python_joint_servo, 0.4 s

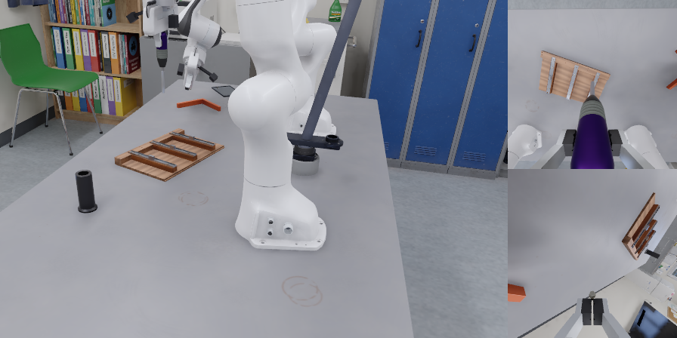R joints -51 19 33 137 42 50 -71, 506 -393 110, 0 70 -72, -32 68 66, 2. L joints 19 11 29 104 -6 67 50, 482 -74 342, -1 1 -100, 0 -100 -1, 35. Camera -71 1325 632, 15 -89 -44, -98 -19 5
right.servo_j([-0.882, 0.339, 0.582, 2.393, 0.735, 0.879, -1.233])
right.gripper.move(0.002)
left.servo_j([0.327, 0.191, 0.508, 1.821, -0.101, 1.164, 0.865])
left.gripper.move(0.035)

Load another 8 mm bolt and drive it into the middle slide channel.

right.servo_j([-0.818, 0.358, 0.616, 2.404, 0.935, 0.953, -0.825])
left.servo_j([0.326, 0.180, 0.508, 1.832, -0.099, 1.156, 0.865])
left.gripper.move(0.000)
